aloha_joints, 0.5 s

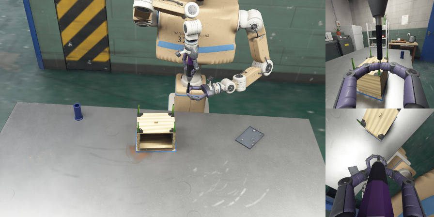R joints 132 1 -100 106 -66 38 -16, 284 -37 392, -2 2 -100, -81 -59 1, 26, tips 0 -25 146, 0 17 146. L joints -3 25 -43 113 -20 2 106, 290 -37 241, 39 -92 0, -92 -39 0, 0, tips 0 8 130, 0 -5 131. Torso joints 581. Base. Camera 1726 -138 1416, -75 -1 -66, -4 100 3
[-0.050, 0.435, -0.752, 1.980, -0.341, 0.036, 1.846, 0.00, 0.000, 0.008, 0.130, 0.000, -0.005, 0.131, 2.310, 0.009, -1.740, 1.844, -1.156, 0.667, -0.280, 0.20, 0.000, -0.025, 0.146, 0.000, 0.017, 0.146, 0.581, 0.000, 0.000, 0.000]

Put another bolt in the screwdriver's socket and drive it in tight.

[-0.042, 0.433, -0.758, 1.926, -0.351, 0.084, 1.833, 0.00, 0.000, 0.006, 0.128, 0.000, -0.001, 0.128, 2.314, 0.010, -1.737, 1.842, -1.157, 0.672, -0.281, 0.09, 0.000, 0.002, 0.134, 0.000, -0.021, 0.123, 0.581, 0.000, 0.000, 0.000]
